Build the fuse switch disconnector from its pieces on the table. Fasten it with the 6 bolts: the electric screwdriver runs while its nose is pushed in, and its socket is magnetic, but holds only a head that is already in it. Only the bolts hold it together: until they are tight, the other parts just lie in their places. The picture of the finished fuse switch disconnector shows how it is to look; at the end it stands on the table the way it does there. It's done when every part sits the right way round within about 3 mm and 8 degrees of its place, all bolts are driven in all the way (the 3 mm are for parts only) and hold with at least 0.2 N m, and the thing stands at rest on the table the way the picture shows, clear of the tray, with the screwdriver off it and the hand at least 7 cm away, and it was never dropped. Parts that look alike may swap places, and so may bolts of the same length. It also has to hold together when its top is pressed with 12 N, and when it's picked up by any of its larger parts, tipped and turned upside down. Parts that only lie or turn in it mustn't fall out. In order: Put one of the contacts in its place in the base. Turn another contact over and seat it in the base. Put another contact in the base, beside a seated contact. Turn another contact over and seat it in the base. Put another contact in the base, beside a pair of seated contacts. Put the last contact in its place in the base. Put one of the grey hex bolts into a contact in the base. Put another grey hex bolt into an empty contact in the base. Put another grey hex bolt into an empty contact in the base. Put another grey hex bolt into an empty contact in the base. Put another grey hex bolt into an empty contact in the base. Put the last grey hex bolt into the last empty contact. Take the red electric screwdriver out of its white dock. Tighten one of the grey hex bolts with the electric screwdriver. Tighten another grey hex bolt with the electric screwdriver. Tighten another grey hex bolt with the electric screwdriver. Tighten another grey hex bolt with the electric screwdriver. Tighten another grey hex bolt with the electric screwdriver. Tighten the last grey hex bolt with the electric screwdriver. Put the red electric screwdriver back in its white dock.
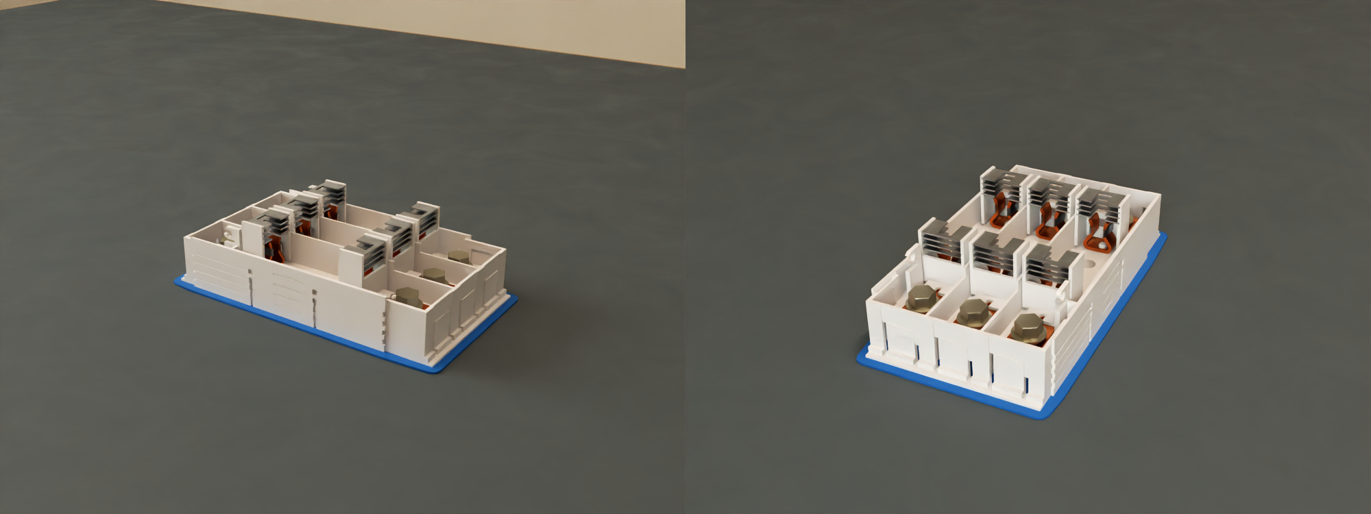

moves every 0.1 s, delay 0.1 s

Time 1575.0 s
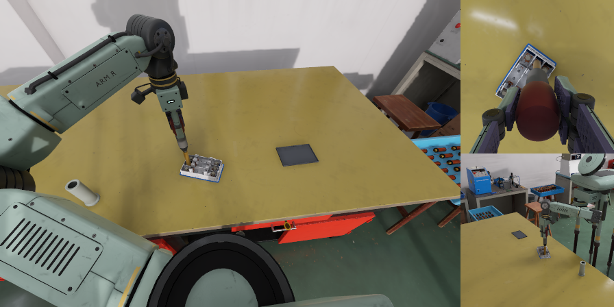C551 R457594355500600500462500593037e412552279

hold
R499504500
hold
hold
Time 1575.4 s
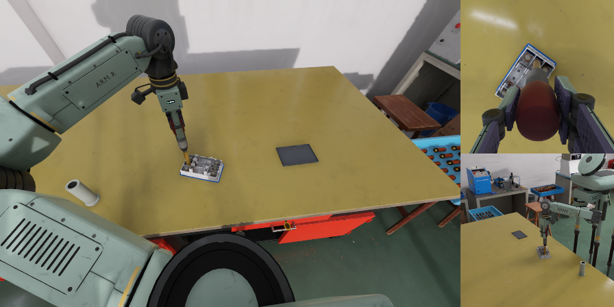C551 R457594355500600500463500593037e412552279

Re499582532
hold
hold
R499502500
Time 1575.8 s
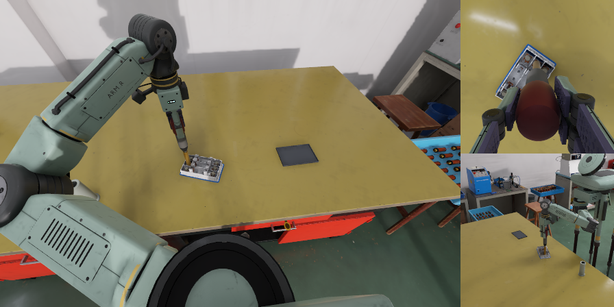C551 R457594354500600499462500593036e412572287

R500493499e499487496
R501486501500500500500e500473494
R503478505500496500500e503463497
R507476510500492500500e508462503
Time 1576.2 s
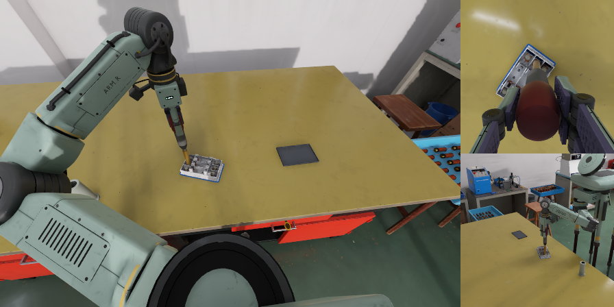C551 R457589355500600500461500592036e412563286

R509486516500489501500e510465505
R508497517501489501500e509473505
R505500510501493500500
hold
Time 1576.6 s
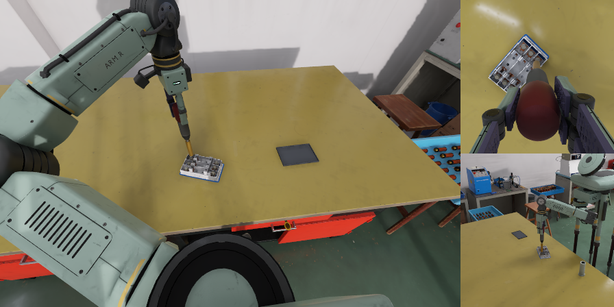C551 R460586361499600500449500586036e416552288

R500499500
hold
hold
hold
hold
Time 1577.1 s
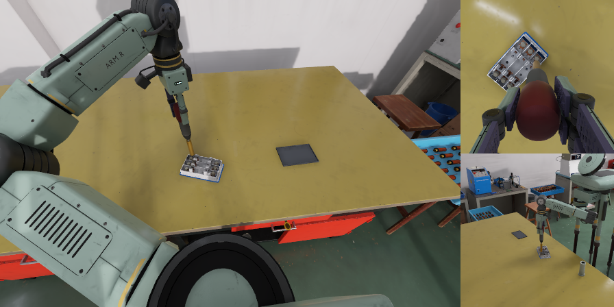C551 R460586361500600500449500586036e416552288

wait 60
R499499499e500496498
R498501498500502501500e500493496
R497503498500503501500e500492494
R497506498500503501500e499493493
R497506498500502500500
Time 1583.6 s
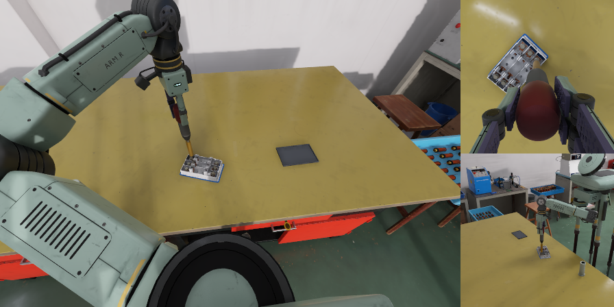C551 R460587360499600500451499587036e415550285

R499505498e499497497
R500503499500501500500
hold
hold
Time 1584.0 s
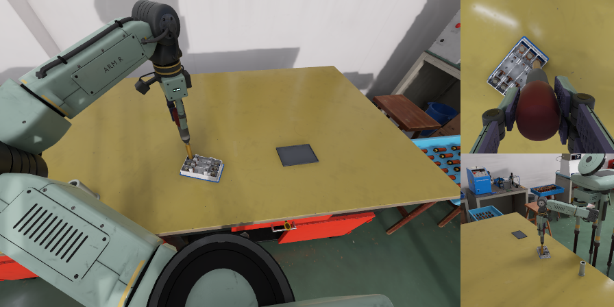C551 R459590360498600500453499588036e415549284

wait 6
R500499500
R500500500
R500501500
R500502500
R500502500
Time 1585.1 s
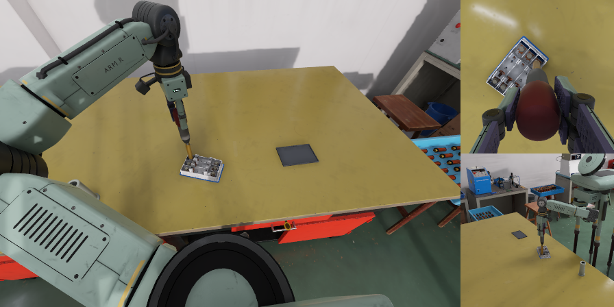C551 R459590360498600500453499588036e415550285

R500499500
R500497500
hold
hold
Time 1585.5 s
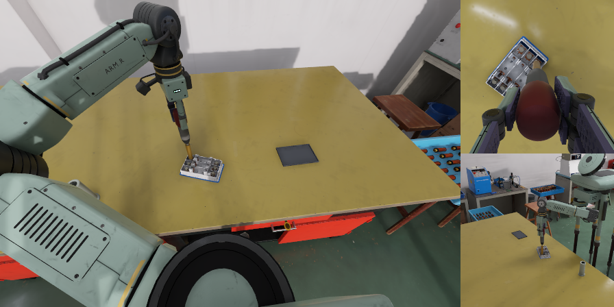C551 R459590360498600500453499588036e415550285

hold
hold
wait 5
R500500500
R500502500
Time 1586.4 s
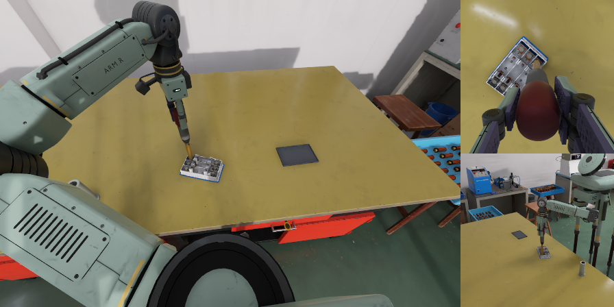C551 R459590360498600500453499588036e415550285

R500504499
R500504499
R500504500
hold
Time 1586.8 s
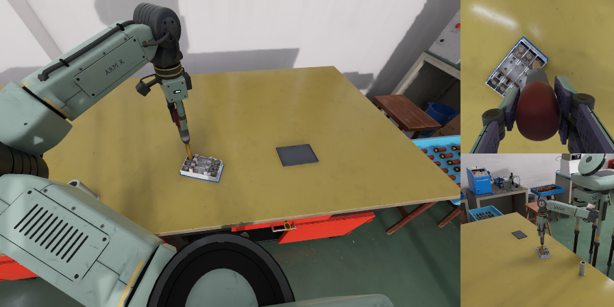C551 R459591360498600500453499588036e415550285

hold
hold
R500500499
hold
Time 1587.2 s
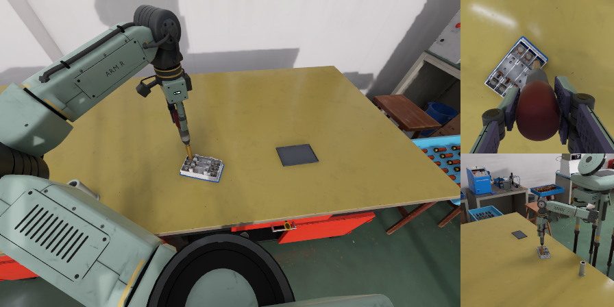C551 R459592360498600500453499588036e415551284

hold
hold
Re498542517
hold
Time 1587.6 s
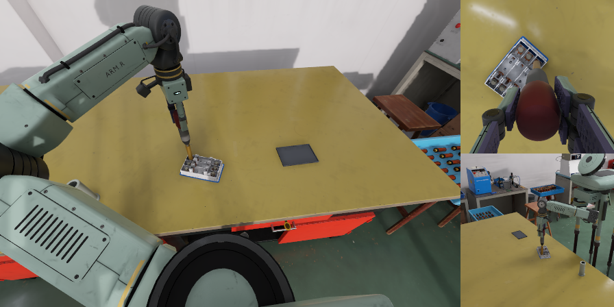C551 R459591360498600501453499588036e414556286

R500502501
R500501500
R500503500
R499504501
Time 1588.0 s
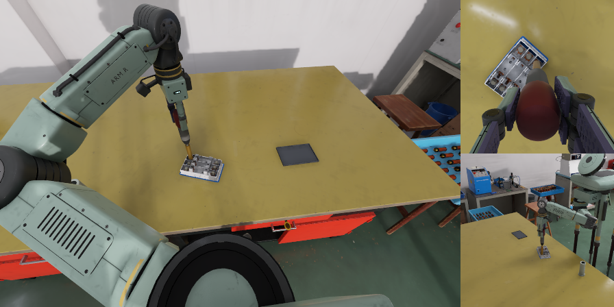C551 R459591360498600501453499588036e414561289

hold
R500504501
hold
hold
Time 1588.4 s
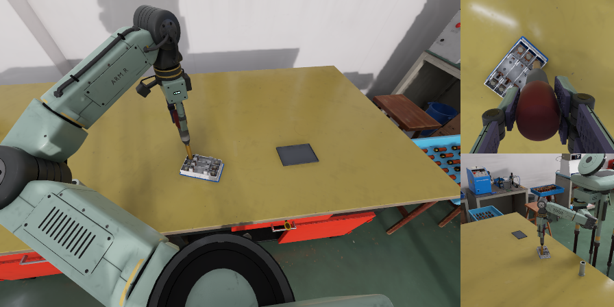C551 R459592360498600500453499588036e414561289

R500503500
R500504500
hold
hold
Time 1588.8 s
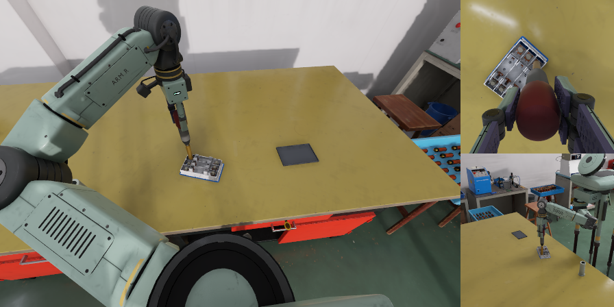C551 R459592360498600500453499588036e414562289

R500504500
hold
R500504500
R500504501
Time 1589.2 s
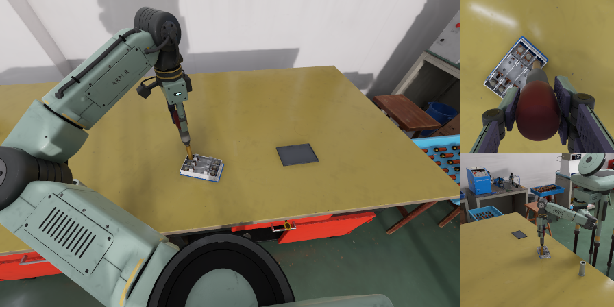C551 R459592360498600500453499588036e414562289

hold
R500504500
R500504500
hold
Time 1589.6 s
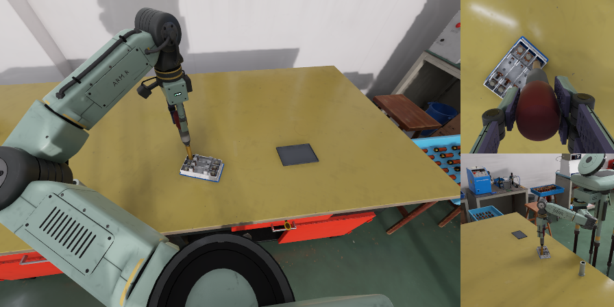C551 R459593360498600500453499588036e414562289

R500504500
R500504500
R500504500
hold
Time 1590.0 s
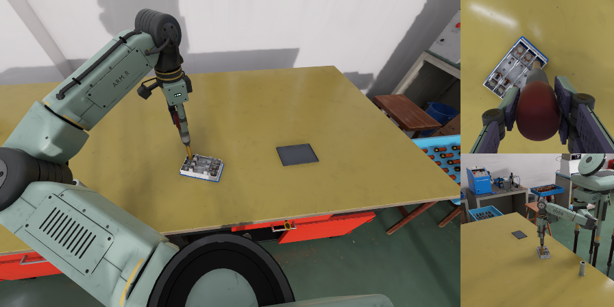C551 R459593360498600500453499588036e414562289

R500504501
hold
R500504500
R500504500
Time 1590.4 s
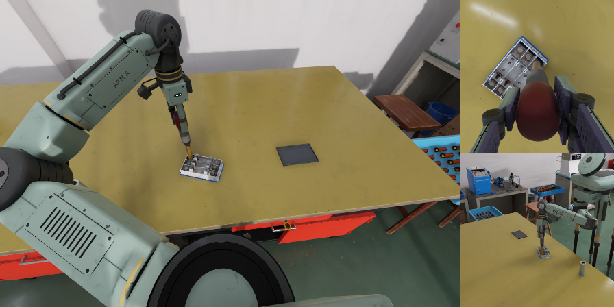C551 R459593360498600500452499588036e414562289

hold
hold
hold
Re503535514
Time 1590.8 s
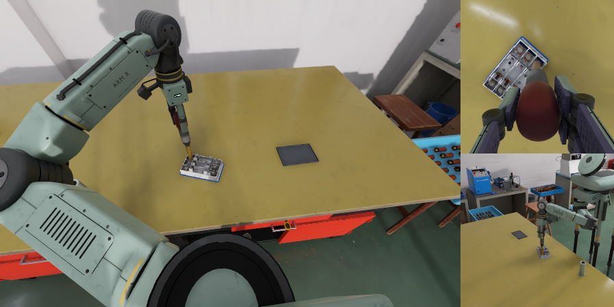C551 R459593360498600500453499588036e414562289

hold
hold
R499501500
R500493500500500500500e499488497
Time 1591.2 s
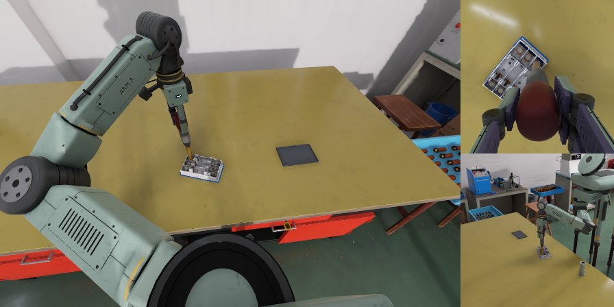C551 R459594360498600500453499588036e415571292

R501484499e500472494
R507475498500501500500e502459493
R517470496500503500500e506453494
R531477494500505500500e510450496
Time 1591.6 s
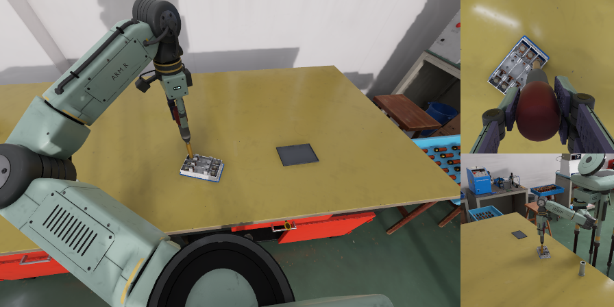C551 R461587359498600500454499589036e415562290

R542490492500506500500e512460500
R548498490500507500500
R547501491500507500500e512490515
R535505493500505499500
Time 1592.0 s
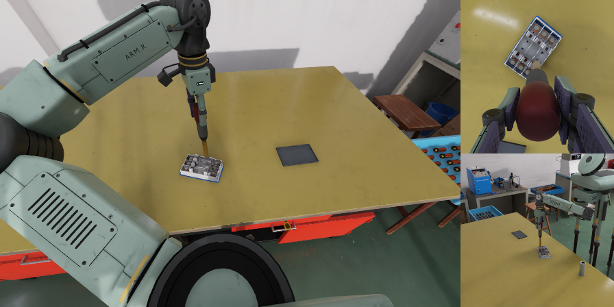C551 R478584356498600500462499593036e419547291

R522507495500503499500
R510505498
R503501500500501500500
R500499500
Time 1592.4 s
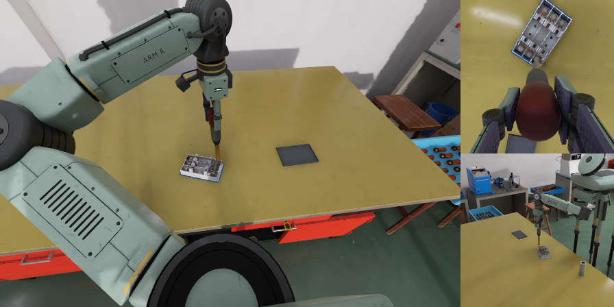C551 R486586354498600500466500594036e422546295

hold
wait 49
R498500499501500499500
R495501497502500498500
R490502494502501496500
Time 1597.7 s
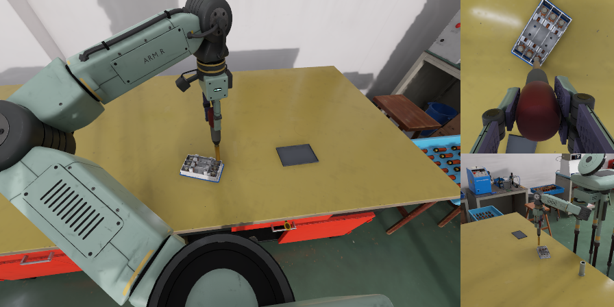C551 R485586354499600500466499594036e422547295

R488503493503501495500
R487505493503501494500e485513479
R489505494503501495500
R493505496
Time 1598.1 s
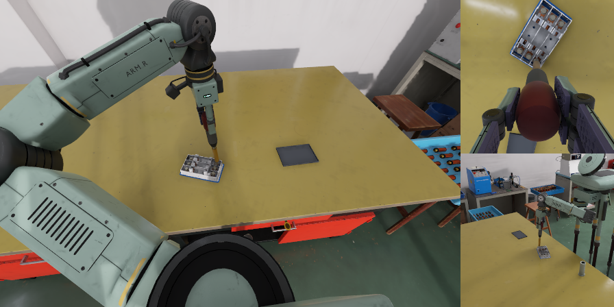C551 R481588352507600505467497594036e415553286

R497504499500500499500
hold
R500500501
R500499500
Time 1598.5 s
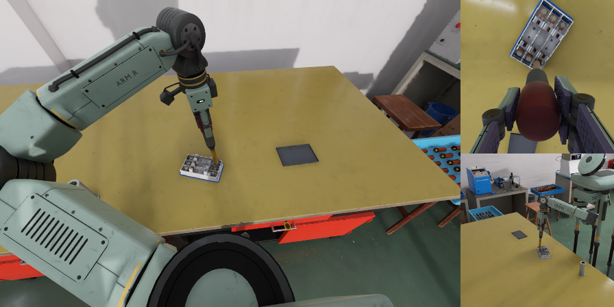C551 R479590351508600505467498594036e414554285

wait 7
R500500500
hold
R500501500
R501501500
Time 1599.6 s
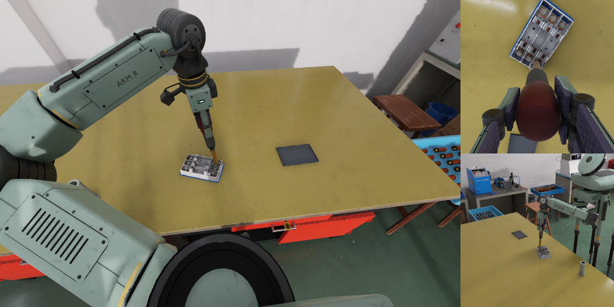C551 R479590351508600505467498594036e414555285

R501502500
hold
R500501500
R500501500
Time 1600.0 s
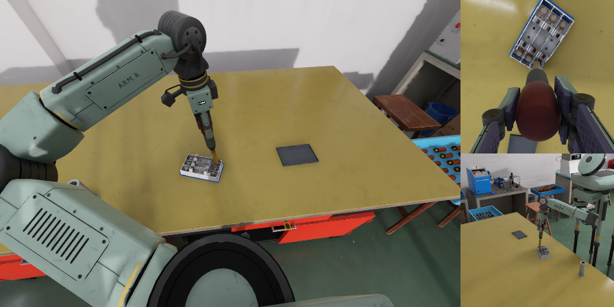C551 R479591351508600505467497594036e414555286

R500502500
hold
R501501500
R500498500
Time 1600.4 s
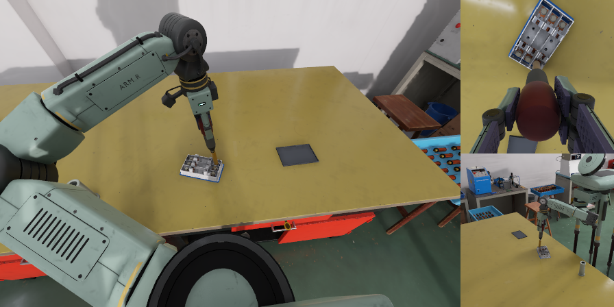C551 R479592351508600506467497594036e414555286

hold
hold
hold
hold
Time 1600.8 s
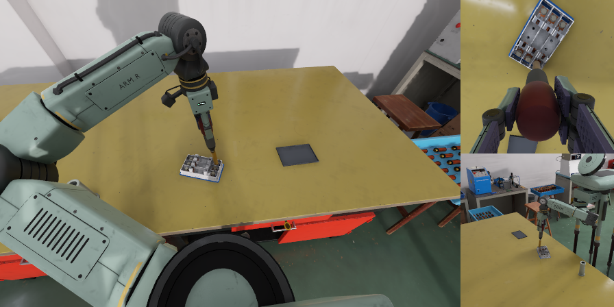C551 R479592351508600505467497594036e414555286

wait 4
R500498499
R502498500500500501500
R505498501499500502500
R508499504498500504500
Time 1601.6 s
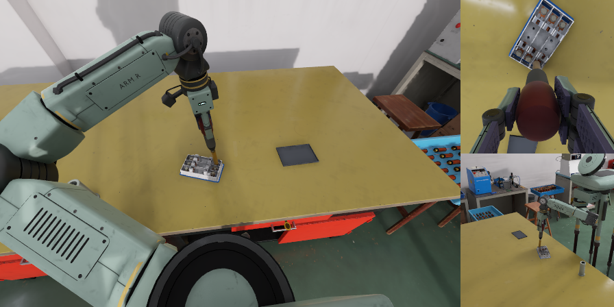C551 R480591352506600505467497594036e415554287

R511499505497500505500
R511499505497500506500
R509498504498500505500
R505498503
